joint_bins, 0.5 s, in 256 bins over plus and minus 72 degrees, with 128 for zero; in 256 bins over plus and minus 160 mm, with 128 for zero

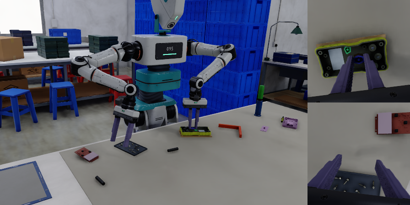R joints 45 78 -69 118 -127 82 119, 367 -454 823, 9 -33 -94, -96 -27 0, 78. L joints 93 9 -120 99 -92 61 -122, 382 11 808, 0 0 -100, -52 -85 0, 24. Torso joints 385. Base. Camera 1413 -984 1401, -78 54 -31, 56 83 3

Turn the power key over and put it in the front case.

124 131 137 91 158 127 170 156 128 128 128 128 128 128 128 42 128 128 128 128
